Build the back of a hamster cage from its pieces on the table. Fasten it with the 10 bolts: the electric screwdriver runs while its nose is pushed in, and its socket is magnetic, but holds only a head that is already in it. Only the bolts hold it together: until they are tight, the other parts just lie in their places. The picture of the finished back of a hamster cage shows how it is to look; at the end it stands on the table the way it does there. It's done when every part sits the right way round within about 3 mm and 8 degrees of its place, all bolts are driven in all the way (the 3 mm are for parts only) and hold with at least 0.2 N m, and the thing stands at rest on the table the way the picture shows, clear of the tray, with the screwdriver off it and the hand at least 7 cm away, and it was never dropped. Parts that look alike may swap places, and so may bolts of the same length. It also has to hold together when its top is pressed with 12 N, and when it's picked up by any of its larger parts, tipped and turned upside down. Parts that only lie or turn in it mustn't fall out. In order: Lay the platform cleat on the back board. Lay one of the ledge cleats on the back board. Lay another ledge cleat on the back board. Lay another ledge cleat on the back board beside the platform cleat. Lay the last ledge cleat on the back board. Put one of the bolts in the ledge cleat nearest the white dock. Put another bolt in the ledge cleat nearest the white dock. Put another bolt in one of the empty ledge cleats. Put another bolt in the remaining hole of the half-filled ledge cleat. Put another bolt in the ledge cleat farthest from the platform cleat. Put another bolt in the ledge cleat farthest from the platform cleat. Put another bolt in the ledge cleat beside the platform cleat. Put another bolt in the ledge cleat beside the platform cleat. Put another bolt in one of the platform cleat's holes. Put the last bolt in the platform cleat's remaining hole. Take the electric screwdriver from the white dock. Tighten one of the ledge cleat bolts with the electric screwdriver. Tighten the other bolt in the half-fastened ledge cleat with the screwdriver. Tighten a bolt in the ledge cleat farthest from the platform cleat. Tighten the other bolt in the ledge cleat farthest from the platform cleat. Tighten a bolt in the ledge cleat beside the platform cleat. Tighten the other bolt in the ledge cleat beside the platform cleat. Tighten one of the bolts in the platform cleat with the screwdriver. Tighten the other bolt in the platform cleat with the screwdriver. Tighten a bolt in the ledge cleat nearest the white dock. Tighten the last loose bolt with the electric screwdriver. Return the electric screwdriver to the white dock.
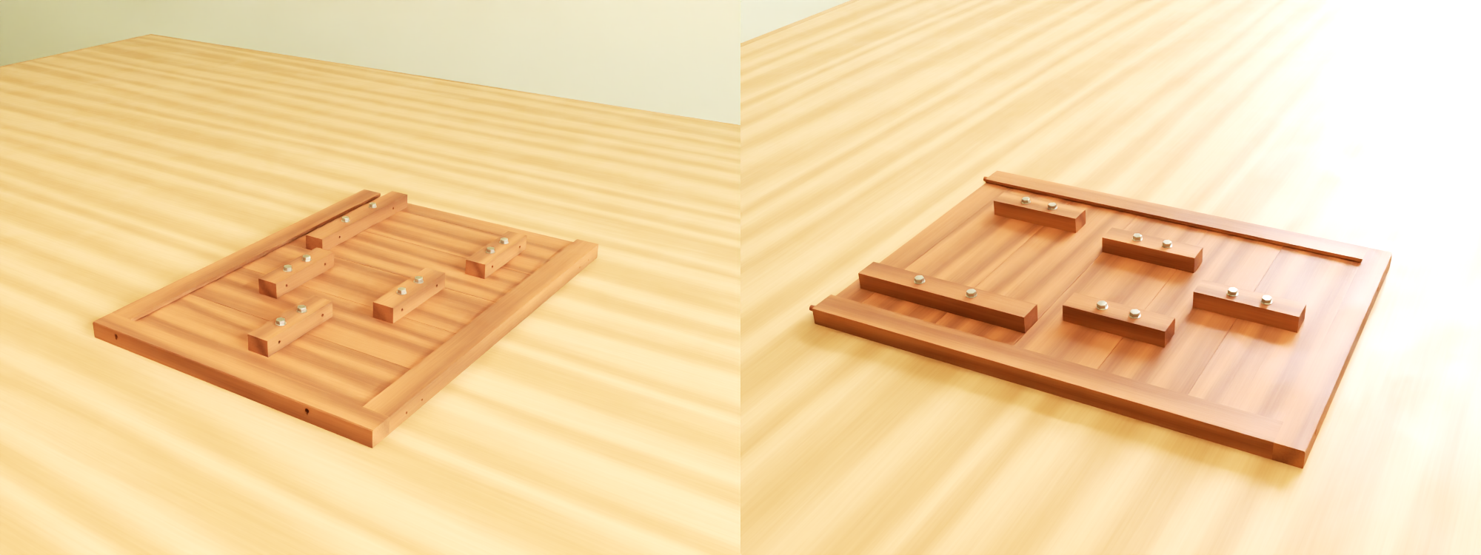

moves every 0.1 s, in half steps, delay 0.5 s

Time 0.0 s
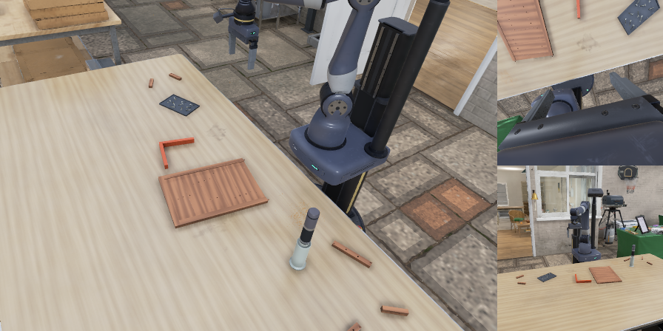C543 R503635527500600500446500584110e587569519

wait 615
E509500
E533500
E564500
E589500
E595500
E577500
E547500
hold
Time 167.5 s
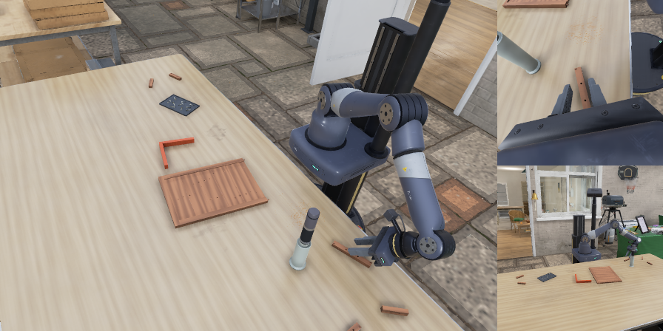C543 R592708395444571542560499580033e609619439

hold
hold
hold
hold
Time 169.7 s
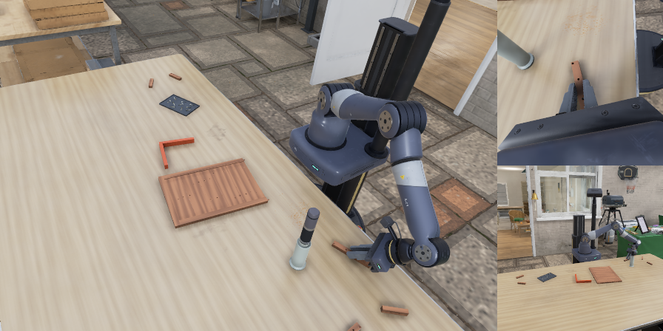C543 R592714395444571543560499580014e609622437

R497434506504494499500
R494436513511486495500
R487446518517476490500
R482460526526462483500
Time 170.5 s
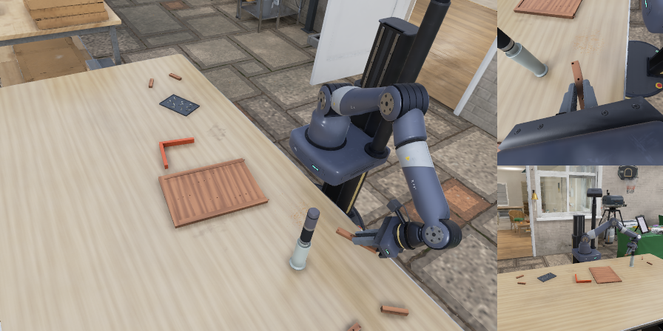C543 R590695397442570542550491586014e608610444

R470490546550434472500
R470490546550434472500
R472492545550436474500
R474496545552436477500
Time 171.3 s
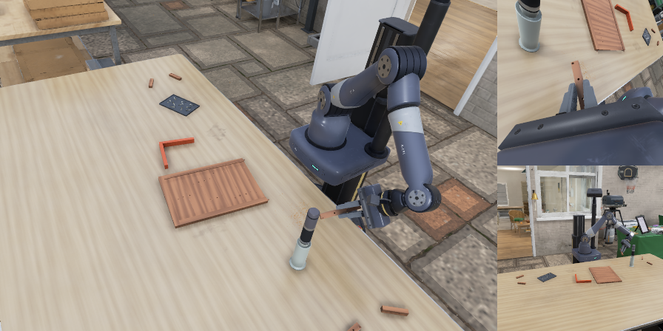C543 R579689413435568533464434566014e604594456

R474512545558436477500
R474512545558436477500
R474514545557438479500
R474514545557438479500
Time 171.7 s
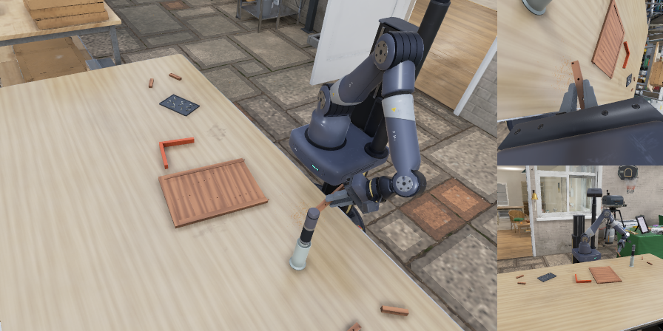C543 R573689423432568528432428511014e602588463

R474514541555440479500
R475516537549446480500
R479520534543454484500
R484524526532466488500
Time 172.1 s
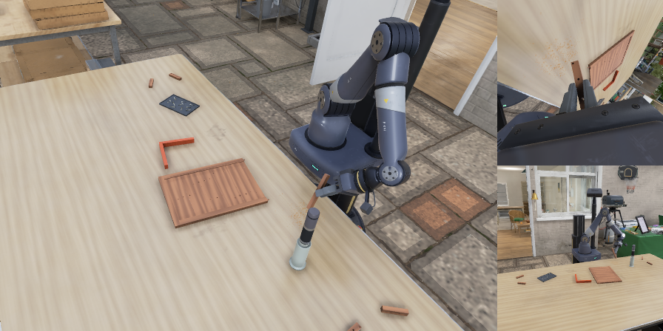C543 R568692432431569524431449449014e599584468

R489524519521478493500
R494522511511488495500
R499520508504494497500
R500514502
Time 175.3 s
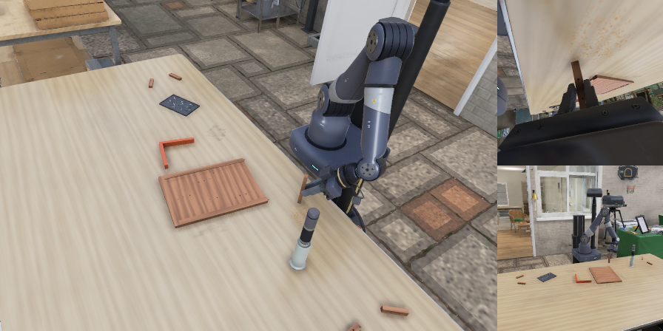C543 R560703444432571521470500405022e596585467

R500500502499500494500
R500500502496500485500
R498500502494502473500
R497500504491502462500
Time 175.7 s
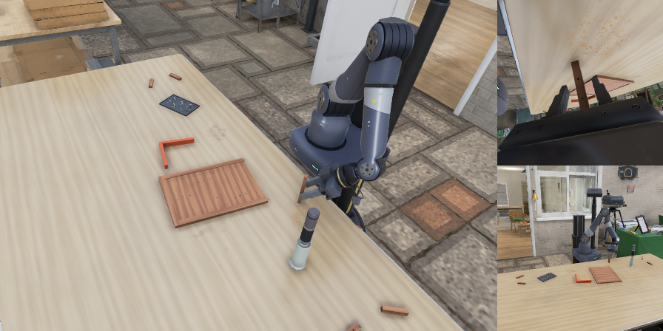C543 R560703444433571522470500405046e596584467

R497500504488502452500
R497500504485500446500
R498498502483500447500
R498498502482500451500
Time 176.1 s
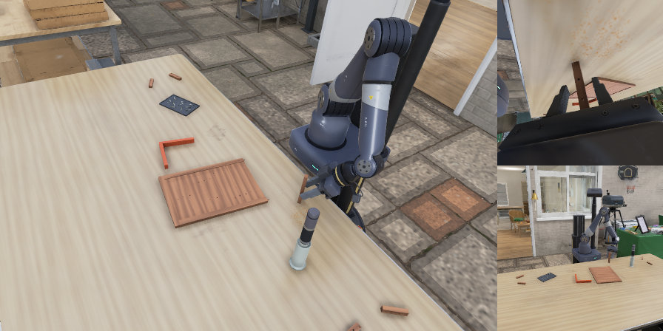C543 R560703444438576520470501405046e595583469

R498498502484500451500
R496498501486500454500
R498498502486498452500
R499500504487498448500
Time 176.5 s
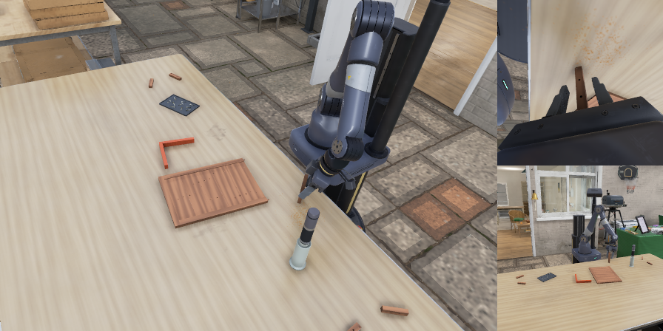C543 R560703444470594513469503405046e586577481

R498500502483500443500
R498500500482500441500
R498500500480500441500
R498498500479502447500
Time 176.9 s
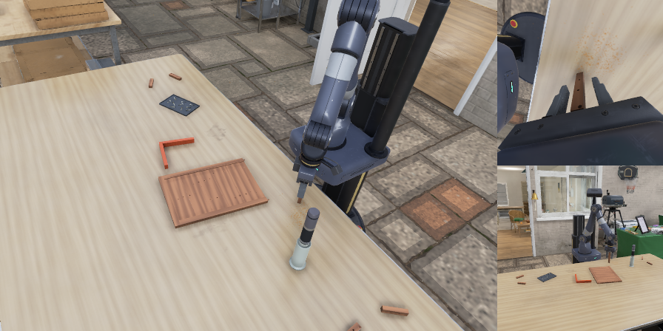C543 R559702444505600501470503405046e578575488

R498496502483502459500
R500498502488502472500
R502498502494500485500
hold
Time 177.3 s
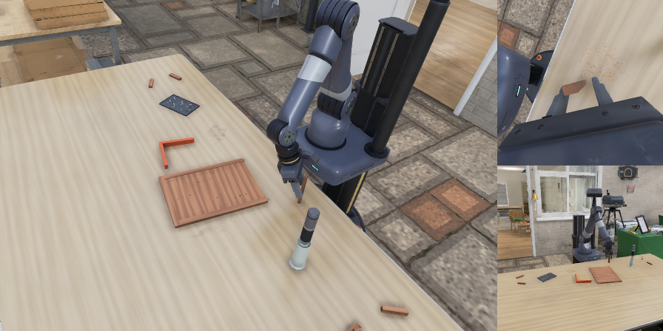C543 R559703444545589490471503404046e564579486

R500500502500500500500
hold
hold
hold
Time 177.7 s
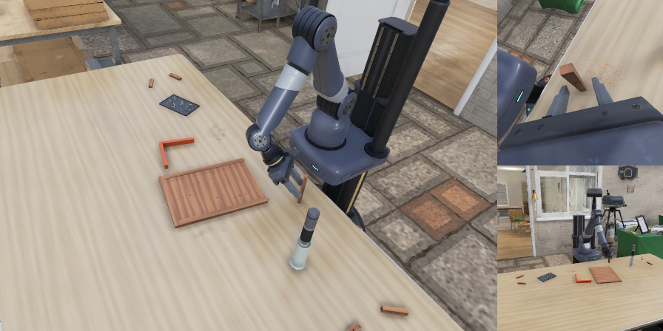C543 R558702444567571479470500405046e550586483

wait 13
R502500502498500500486
R504502503
R504502503498502498460
R502500502500500498466
R500500502500500500500
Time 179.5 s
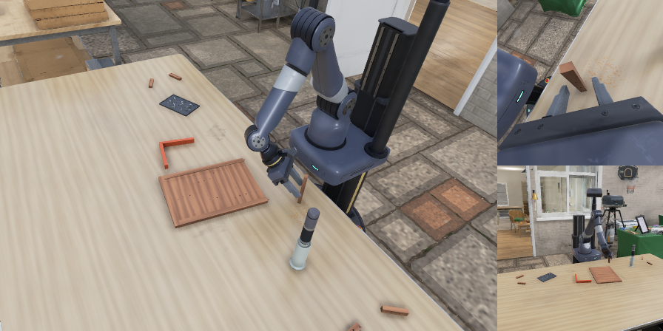C543 R558702444567571480470501404046e549587483

hold
hold
hold
hold
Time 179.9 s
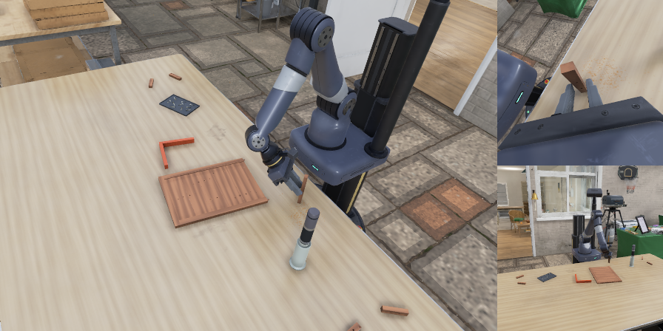C543 R558703445568570479470500405016e549587483

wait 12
R500496502
R500490502
R500480502
R499472504502502500500
R493466507508508497500
R482464512515514496500
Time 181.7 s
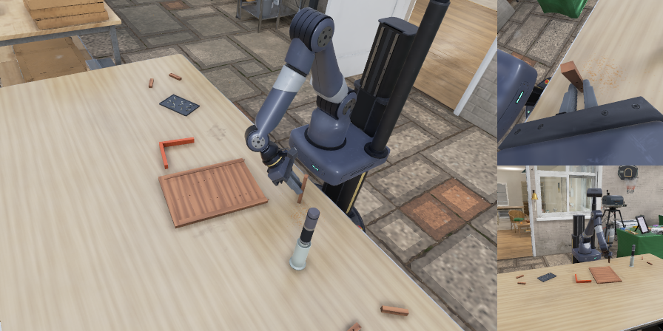C543 R558703445568570479470500405014e549587483

R469466520525522493500
R458470529537530493500
R445478533545538492500
R438486538553546493500
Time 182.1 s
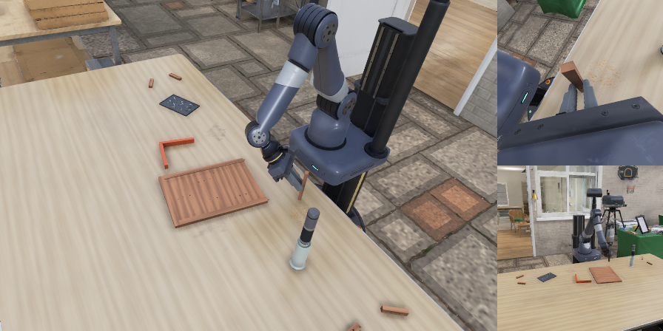C543 R558698445568571479469501405014e551585485

R434490544559550494500
R431490545561552496500
R432492543561552496500
R436496542563550496500
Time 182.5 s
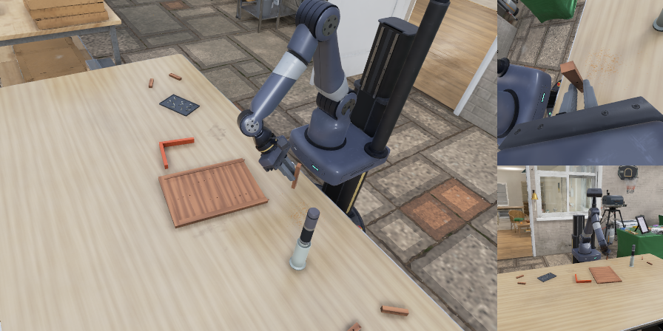C543 R550691450567572481452523416014e552582490

R438502542563550498500
R438508542564550501500
R438514542564548501500
R440520542564548501500
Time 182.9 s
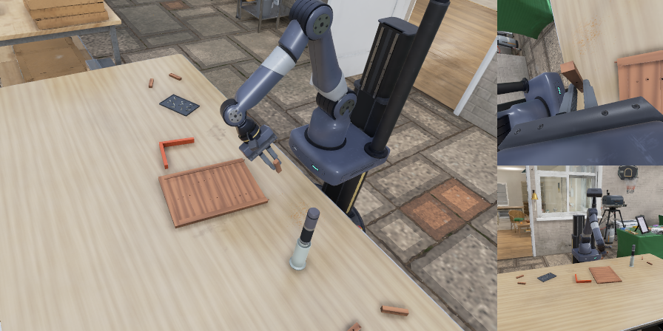C543 R535689459565576489428555457014e549583494

R440524540564548503500
R440526540566548507500
R442526541565546509500
R446524539561542510500
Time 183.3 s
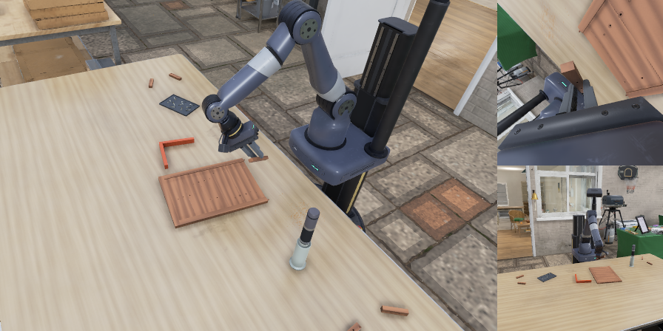C543 R522690468564577501424563515014e542587494

R453526532553538511500
R464530525543530512500
R475530519529520508500
R484526512519512507500
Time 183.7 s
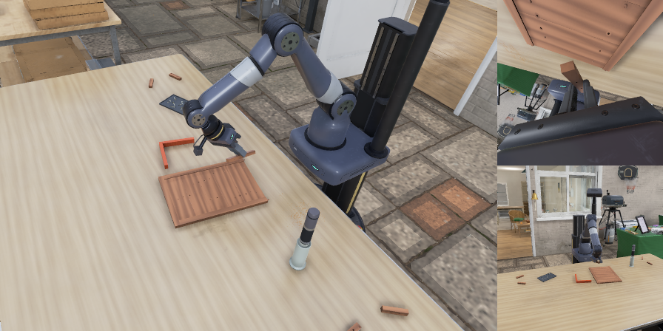C543 R507696478565574517440536572014e529598492

R493518507510506503500
R499512504
R502508502
hold
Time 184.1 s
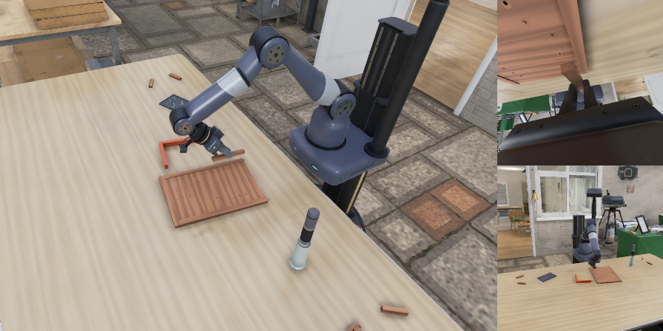C543 R498702483565572526458505591014e521607491

hold
hold
hold
hold
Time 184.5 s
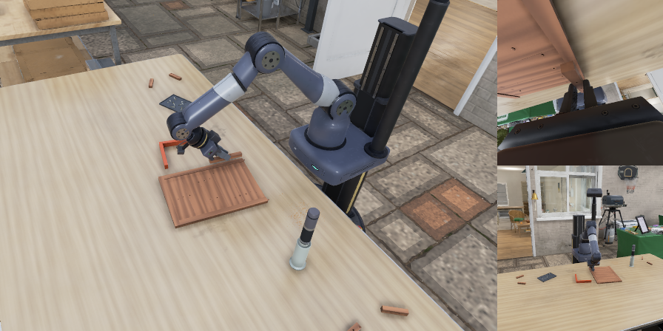C543 R497706484565571528460501592014e520609491

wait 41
R502500498
R505502493502502500500
R508504485
R511508475
R514512470
R514514472
R511514479
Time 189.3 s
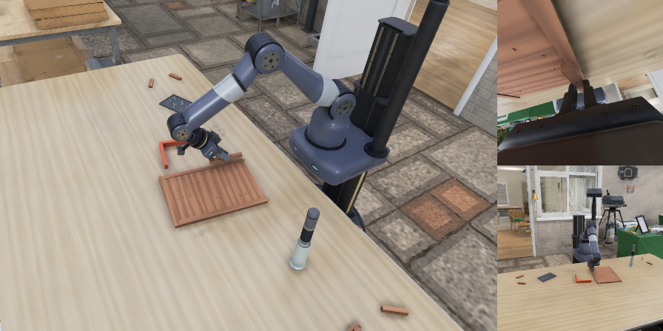C543 R497706483565571527461500592014e520610491

R507514491
R504512499
R502510500
R500506500
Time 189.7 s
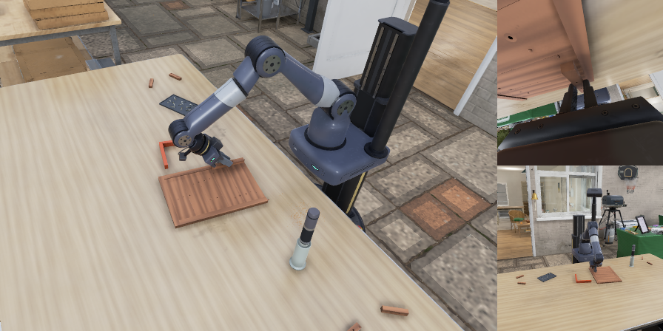C543 R499708478565571528461500592014e520611488

R500504502
hold
hold
R502502502500500500500
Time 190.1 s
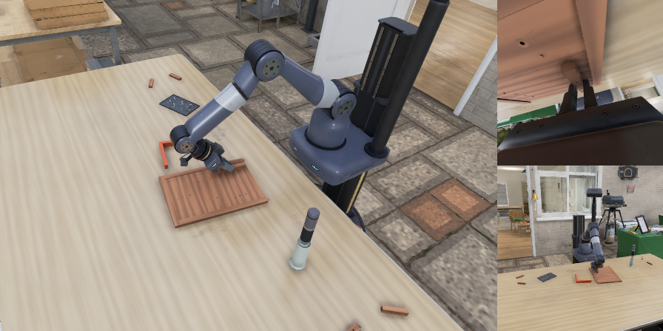C543 R501711476565571528461500592014e520612486

hold
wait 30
R502500502
R502500502500500500515
R502498502500500500507
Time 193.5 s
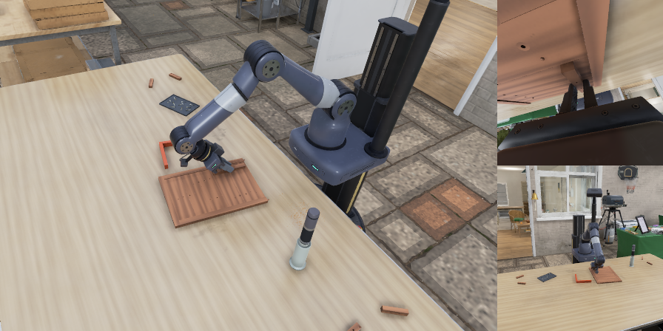C543 R500712476565571528461500592014e519613486

hold
R502498500
hold
hold
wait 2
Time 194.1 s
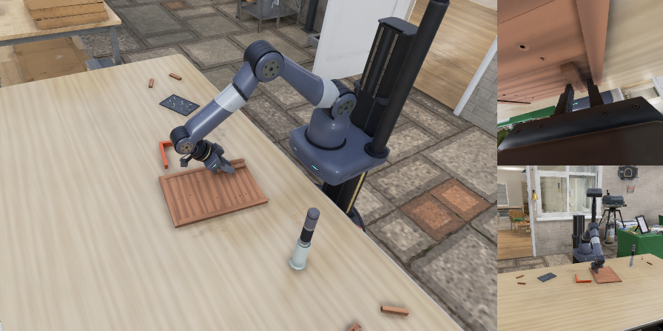C543 R500712476565571528461500592022e519613486

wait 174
R502494502
R502488502
R500482502
R500476500
R500472500
R502474502
R502480502
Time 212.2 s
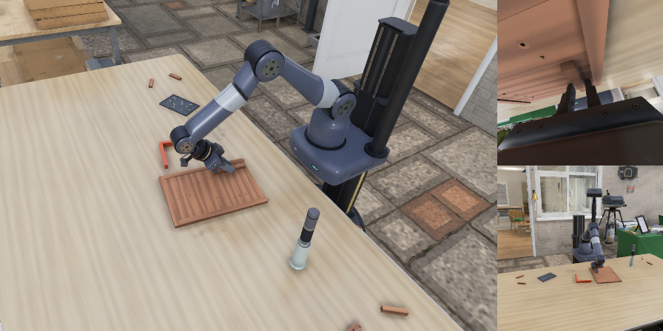C543 R501711476565571528461500592021e520613486

R502486500
R502492500
hold
hold
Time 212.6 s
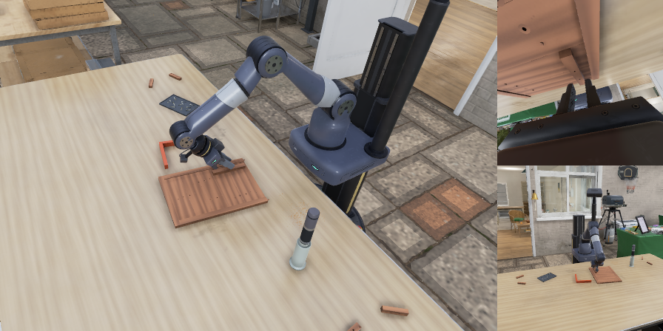C543 R500706476565571528461500592021e521610486

hold
hold
hold
R502496502
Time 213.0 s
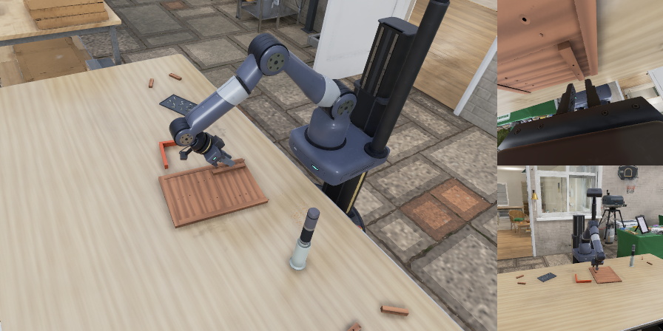C543 R500704476565571528461500592021e522608487

R502488502
R500472502e500472500
R500456500e498454498
R500446500e496442497
R502446500e496440497
R502448502e496442497
R502460502e494452497
R500474502e492466497
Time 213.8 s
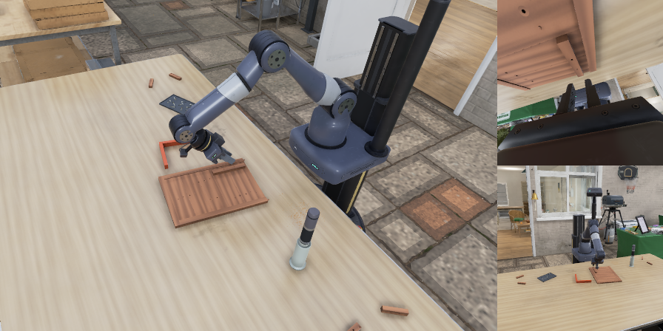C543 R500699476565571528461500592021e523606487

hold
hold
hold
hold
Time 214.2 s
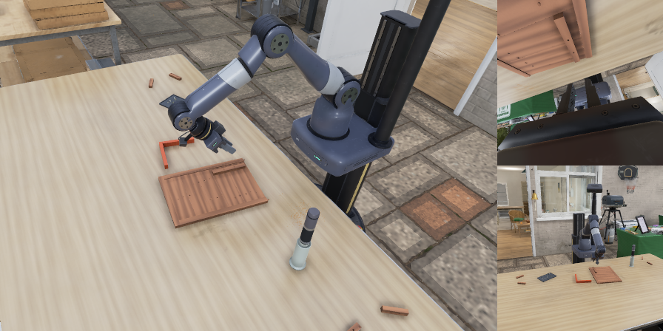C543 R500688476565571528461500592021e523595487

hold
hold
hold
B502501500
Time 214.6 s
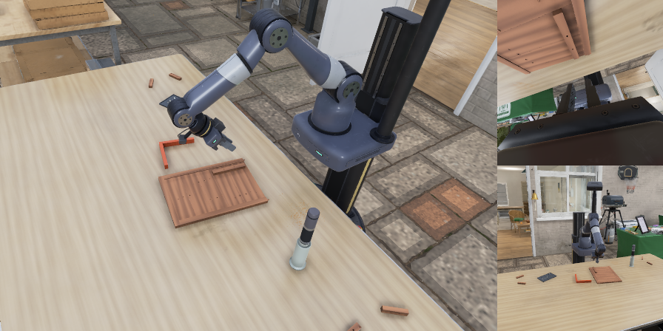C543 R500686476565571528461500592021e522591487

B508507500
R502500500 B517515500
B527524500
B536531500
B542536500
B546539500
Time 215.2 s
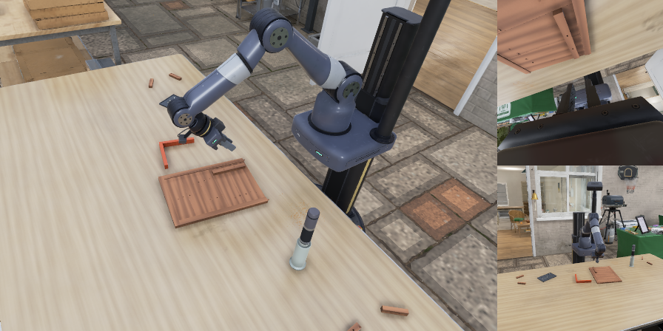C543 R500686475565571528461500592021e522591487

B547541499
B545539499
B541535500
B536530500
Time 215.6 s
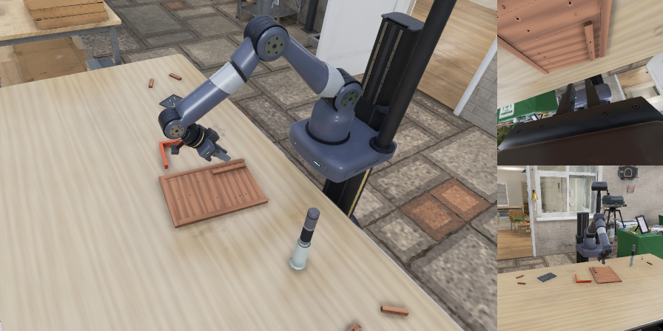C543 R495686459565571528461500592021e518591473

B527523500
B518516500
hold
hold
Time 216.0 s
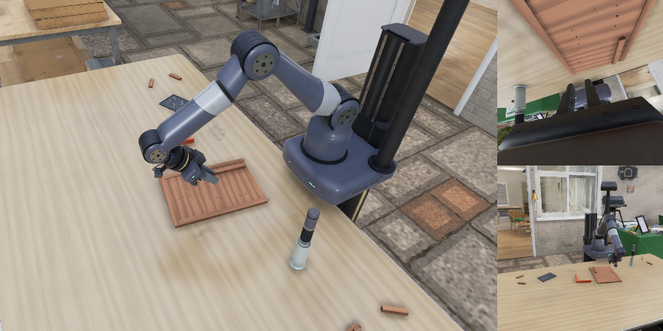C543 R488686434565571528461500592021e510591448

hold
hold
hold
hold
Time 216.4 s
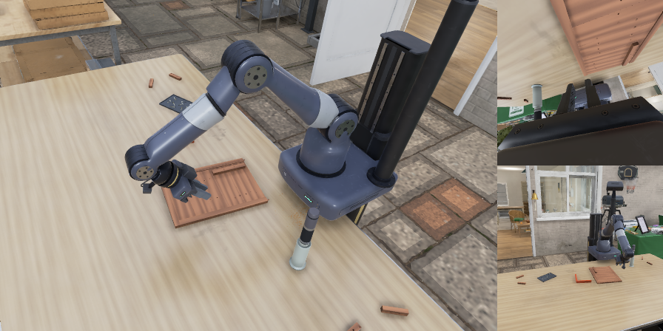C543 R484686421565571528461500592021e506591432

hold
hold
hold
hold
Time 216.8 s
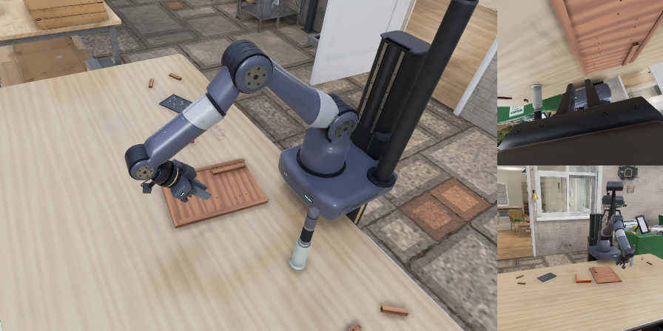C543 R484686421565571528461500592021e506591432

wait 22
R502498500500498500505
R509498493496494497500
R518496484491486495506
R532492474485476490500
R545490462480466485509
R559488449474454480500
R566484440469444478509
R573484435467440475500
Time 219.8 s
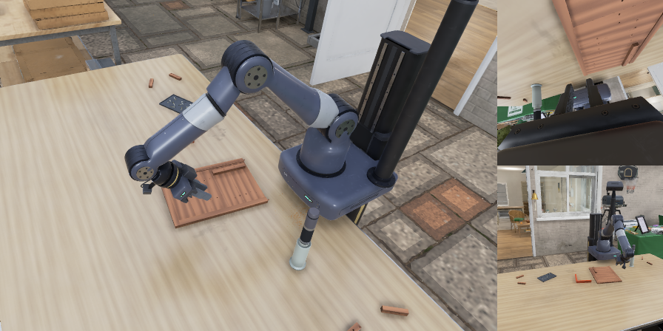C543 R485686420565571528459501591026e506591431

R575484433465438475509
R576486431465438473500
R576486431463438473510
R576486431464438471500
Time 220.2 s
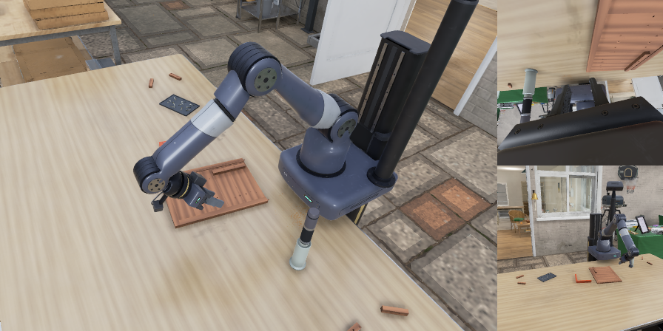C543 R494685412564569534439519577038e511589425

R574484431466438471510
R572486431466438471500
R573488433466438471507
R577494438468438469500
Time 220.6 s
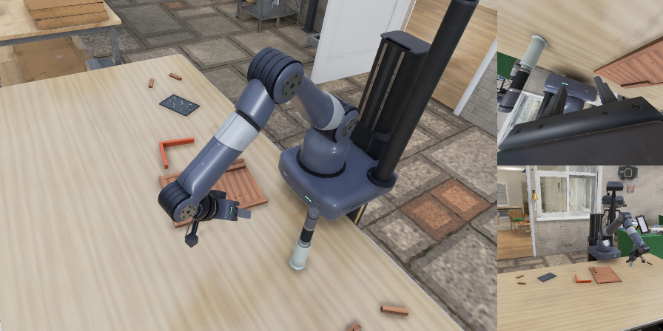C543 R510681397558567546419547534055e522586414

R578500446472440470500
R579508456476442467503
R581514464480442465500
R584522475485444464500
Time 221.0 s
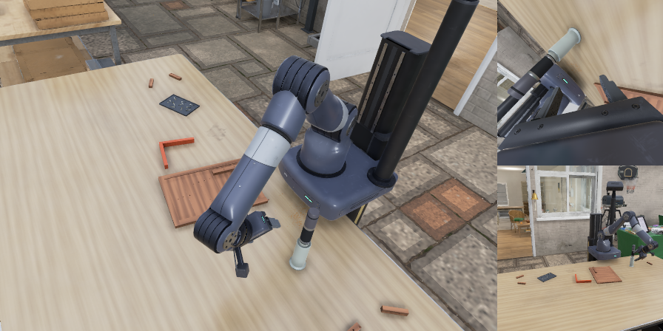C543 R525679382549569553428566481074e534585405

R587526481487446464500
R585528481487446464500
R587528479487446462500
R587528481487448462500
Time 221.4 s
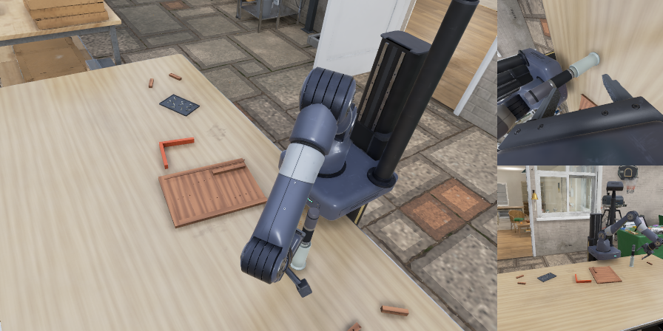C543 R543679369539571559463571439084e546586397

R587530481487448462500
R585530481487448460500
R587532481487446460500
R587532481487448462500
